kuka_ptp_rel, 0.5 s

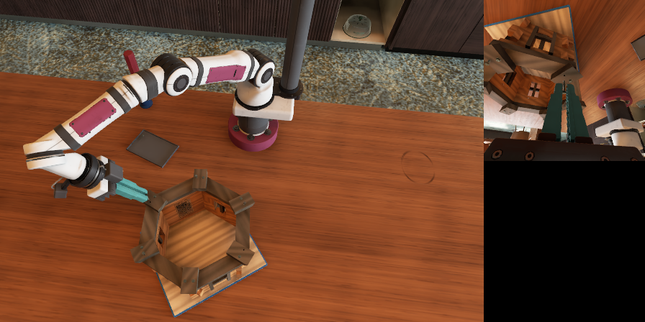R joints 39 55 42 -37 137 162, 386 -230 222, -16 45 -88, -94 -33 1, 6. Camera 707 46 936, -53 -6 -85, -12 99 0

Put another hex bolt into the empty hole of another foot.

PTP_REL {A1 -0.19, A2 0.61, A3 0.37, A4 0.75, A5 -1.27, A6 0.87}
GRIP(0.0)
